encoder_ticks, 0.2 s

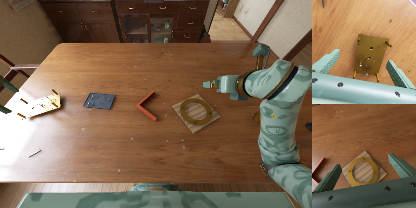R joints 32 26 -13 143 138 149 149, 476 -242 213, 69 -1 -73, 0 -100 0, 110. L joints 62 67 -40 59 111 -117 135, 477 619 122, -1 -3 -100, 93 36 -1, 110. Torso joints 269. Base. Head 0 55. Camera 167 0 533, 57 0 -82, 0 -100 0
2410,2338,1905,3671,3619,3743,3742,110,2754,2813,1591,2717,3315,722,3585,110,269,0,0,2048,2047,2674

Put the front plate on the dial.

2417,2344,1903,3674,3618,3753,3742,110,2845,2788,1511,2707,3328,702,3648,110,267,0,0,2048,2047,2674
